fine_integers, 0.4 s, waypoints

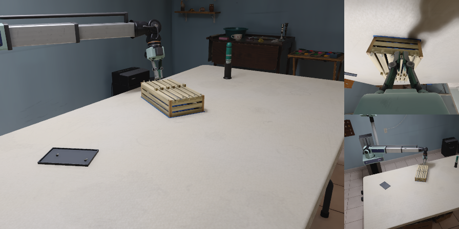R 497 809 88, 29 -19 -94, 40 92 -6, 6. Base. Camera 1403 -390 449, -53 77 -35, 82 57 -1
49738,80944,8828,5575,27536,-1849,607,0,0,0

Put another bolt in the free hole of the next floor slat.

49738,80944,8428,5592,27563,-1817,49,-3,60,1
